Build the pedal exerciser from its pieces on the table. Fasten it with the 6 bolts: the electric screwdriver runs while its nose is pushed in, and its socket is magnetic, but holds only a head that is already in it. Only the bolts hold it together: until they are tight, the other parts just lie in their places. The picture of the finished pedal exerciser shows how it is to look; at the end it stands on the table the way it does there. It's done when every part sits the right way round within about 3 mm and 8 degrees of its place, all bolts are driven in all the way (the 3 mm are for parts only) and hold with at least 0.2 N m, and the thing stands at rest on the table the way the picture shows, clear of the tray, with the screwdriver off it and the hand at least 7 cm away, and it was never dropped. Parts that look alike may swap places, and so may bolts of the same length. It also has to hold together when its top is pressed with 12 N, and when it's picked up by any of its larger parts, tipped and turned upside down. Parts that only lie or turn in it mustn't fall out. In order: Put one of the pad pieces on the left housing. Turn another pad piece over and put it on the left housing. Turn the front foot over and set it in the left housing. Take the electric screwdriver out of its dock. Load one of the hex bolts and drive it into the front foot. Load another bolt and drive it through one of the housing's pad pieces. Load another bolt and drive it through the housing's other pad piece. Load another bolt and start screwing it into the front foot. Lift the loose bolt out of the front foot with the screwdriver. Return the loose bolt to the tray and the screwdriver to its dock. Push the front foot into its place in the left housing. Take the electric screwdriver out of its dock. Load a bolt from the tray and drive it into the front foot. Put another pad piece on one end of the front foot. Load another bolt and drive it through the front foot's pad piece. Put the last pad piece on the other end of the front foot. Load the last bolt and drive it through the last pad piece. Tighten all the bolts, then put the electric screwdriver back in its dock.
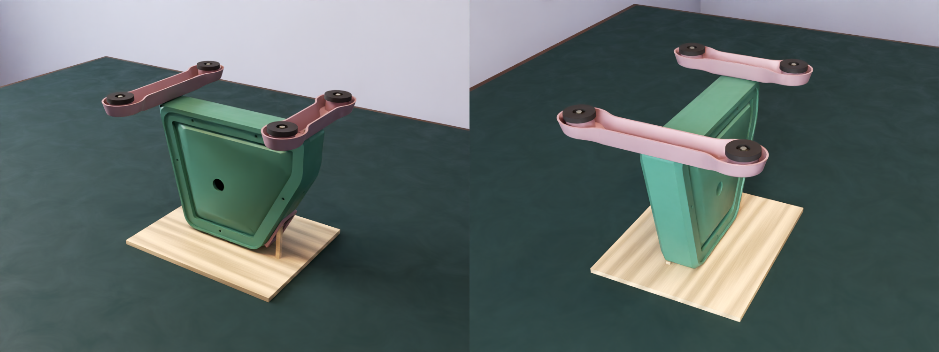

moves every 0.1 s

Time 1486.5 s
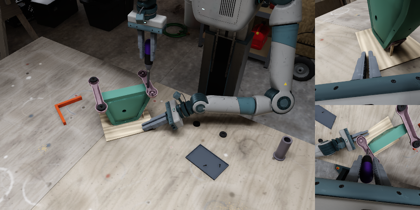C544 R492659482499600499407499537033e431597540 L486738463412546489488501599008e630707475

R500500500
R500499500
R500498500
hold
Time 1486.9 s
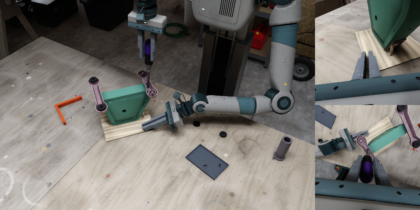C544 R492659482499600499407499537033e431597540 L486738463412546489488501599008e630707475

hold
hold
hold
hold
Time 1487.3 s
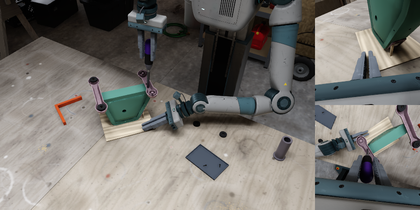C544 R492659482499600499407499537033e431597541 L486738463412546489488501599008e630707475

hold
hold
hold
hold
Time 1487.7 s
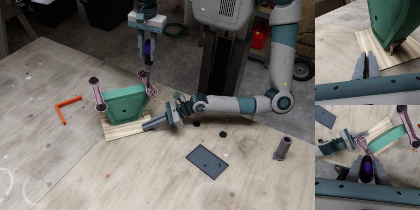C544 R492659482499600499407499537032e431597541 L486738463412546489488501599008e630707475

hold
R501500500
R500498500
R501497500
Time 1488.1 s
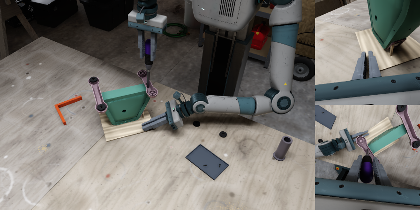C544 R492659482499600499407499537033e431596540 L486738462412546489488501599008e630707475

R500496500
hold
hold
hold
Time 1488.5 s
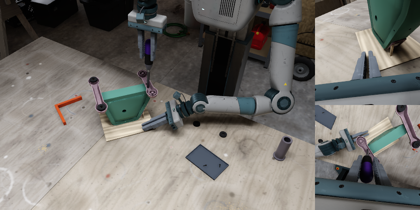C544 R492659482498600499407499537033e431596540 L486738462412546489488501599008e630707475

hold
hold
hold
hold
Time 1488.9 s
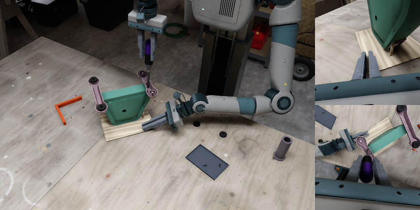C544 R492659482498600498407499537033e431596540 L486738462412546489488501599008e630707475

hold
hold
hold
hold
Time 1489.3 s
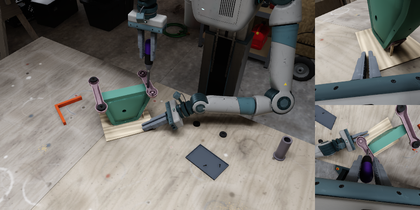C544 R492659482498600498407499537033e431596541 L486738462412546489488501599008e630707475

hold
hold
hold
hold
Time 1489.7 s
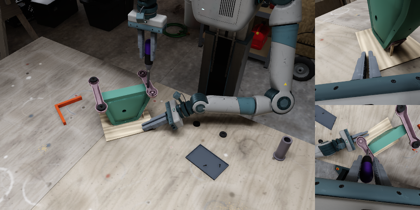C544 R492659482498600498407499537033e431596541 L486738462412546489488501599008e630707475

hold
hold
hold
R501498501
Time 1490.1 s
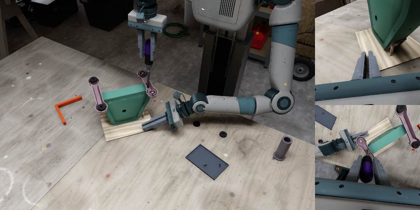C544 R492659482498600498407499537033e431596541 L486738462412546489488501599008e630707475

R501497500
hold
hold
hold
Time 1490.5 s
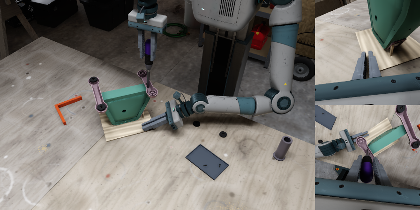C544 R492659482498600498407499537033e431596540 L486738462412546489488501599008e630707475

hold
hold
hold
hold
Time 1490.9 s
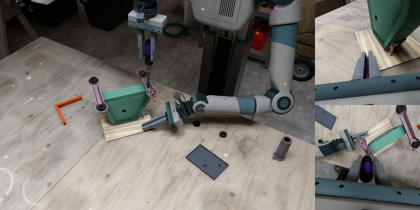C544 R492659482498600498407499537033e431596540 L486738462412546489488501599008e630707475

hold
hold
hold
R501499501
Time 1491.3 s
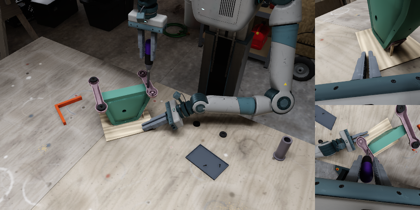C544 R492659482498600498407499537033e431596540 L486738462412546489488501599008e630707475

R501501501
R501502501
hold
hold
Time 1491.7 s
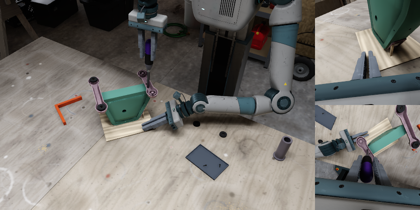C544 R493659482498600498407499537033e431596540 L486738462412546489488501599008e630707475

hold
hold
hold
hold
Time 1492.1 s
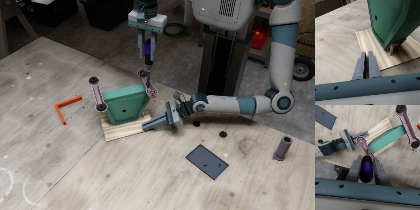C544 R492659482498600498407499537033e431596540 L486738462412546489488501599008e630707475

hold
hold
hold
hold
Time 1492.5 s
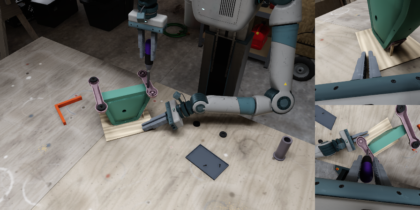C544 R492659482498600498407499537033e431596540 L486738462412546489488501599008e630707475

hold
hold
hold
hold
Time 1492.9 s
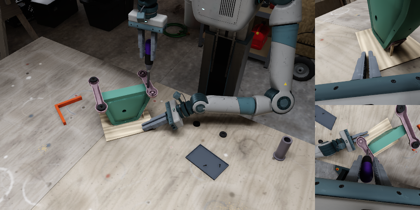C544 R492659482498600498407499537033e431596540 L486738462412546489488501599008e630707475

hold
hold
hold
hold
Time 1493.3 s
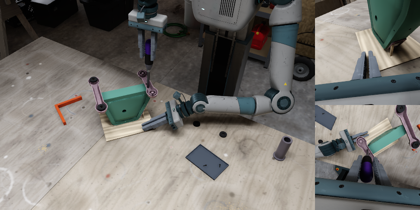C544 R492658482498600498407499537033e431596540 L486738462412546489488501599008e630707475

hold
hold
hold
hold
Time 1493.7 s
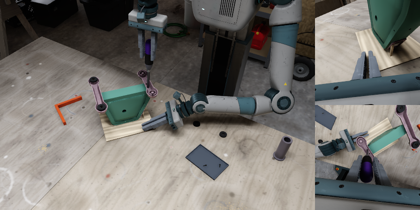C544 R492658482498600498407499537033e431596540 L486738462412546489488501599008e630707475

hold
hold
hold
hold
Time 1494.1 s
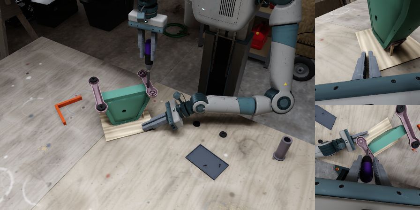C544 R493658482498600498407499537033e431596540 L486738462412546489488501599008e630707475

hold
hold
hold
hold
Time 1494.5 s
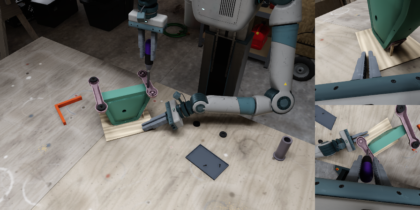C544 R493658482498600498407499537032e431596540 L486738462412546489488501599008e630707475

hold
hold
hold
hold
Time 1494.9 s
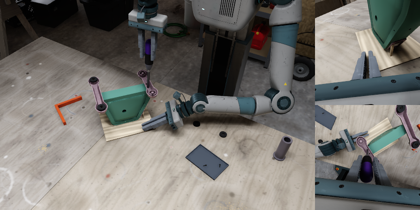C544 R493658482498600498407499537033e431596540 L486738462412546489488501599008e630707475

hold
hold
hold
hold
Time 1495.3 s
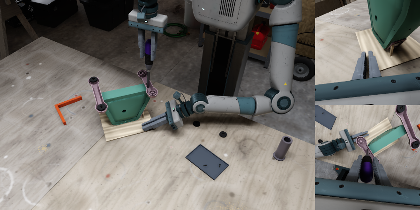C544 R493658482498600498407498537033e432596540 L486738462412546489488501599008e630707475

hold
hold
hold
hold
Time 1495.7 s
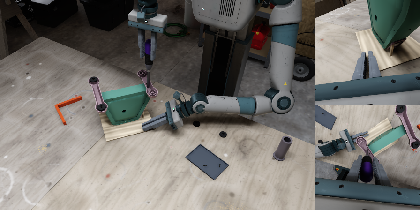C544 R493658482498600498407499537033e431596540 L486738462412546489488501599008e630707475

hold
hold
hold
hold
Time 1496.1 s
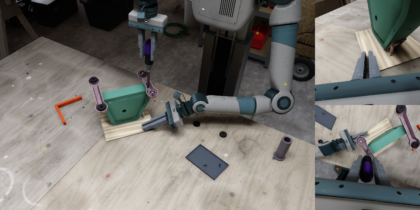C544 R493658482498600498407499537032e431596540 L486738462412546489488501599008e630707475

hold
hold
hold
hold
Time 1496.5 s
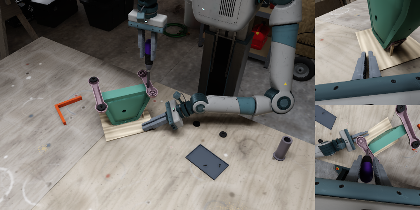C544 R493658482498600498407499537033e431596540 L486738462412546489488501599008e630707475

hold
hold
hold
hold
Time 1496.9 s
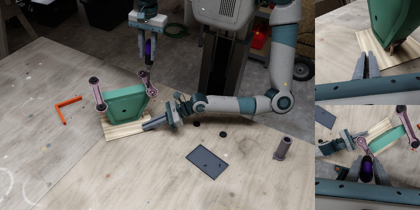C544 R493658482498600498407499537033e432596540 L486738462412546489488501599008e630707475

hold
hold
hold
hold
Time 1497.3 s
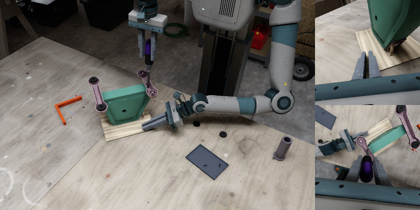C544 R493658482498600498407499537033e432596540 L486738462412546489488501599008e630707475

hold
hold
hold
R500504501502500498540
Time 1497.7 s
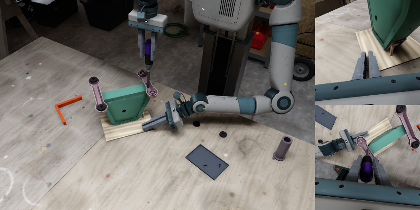C544 R492658482498600498407499537033e431596540 L486738462412546489488501599008e630707475

R500504501502500498540
R500504501502500498540
R499502499502500499540
R499501499501500499535
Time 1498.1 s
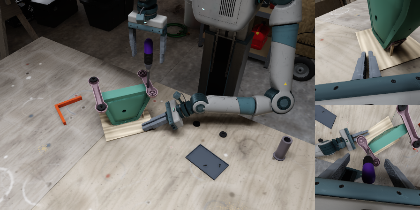C544 R493659482499600500407499537104e431597540 L486738462412546489488501599008e630707475

hold
hold
hold
hold
